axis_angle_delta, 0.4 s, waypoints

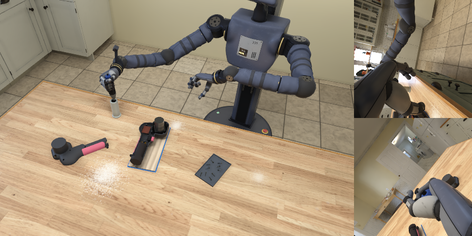R 760 -412 239, 49 87 1, 87 -49 3, 0, tips 38 64 102, 20 40 70, 6 38 70, -9 34 68, -23 33 68. L 484 -127 138, 43 -36 -83, 41 89 -17, 64, tips 15 -7 124, 24 -86 125, 6 -86 126, -10 -40 66, -21 -39 60. Base. Camera 1459 354 1016, -61 -37 -70, -52 85 0

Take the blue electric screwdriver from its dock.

right position: -0.1 0.2 4.8; rotation: -0.04 0.99 -0.15 1.8; thumb: -0.4 1.4 -0.9; index: 0.0 0.5 -1.8; middle: -0.1 0.6 -2.0; ring: 0.0 0.6 -2.2; little: 0.2 0.5 -2.3
left position: -0.1 0.0 0.1; rotation: 0.07 0.02 -1.00 0.5; thumb: 0.0 0.1 0.0; index: 0.0 -0.1 -0.1; ring: 0.0 0.0 -0.1; little: 0.0 0.0 0.0
base: 0.0 0.0 0.1
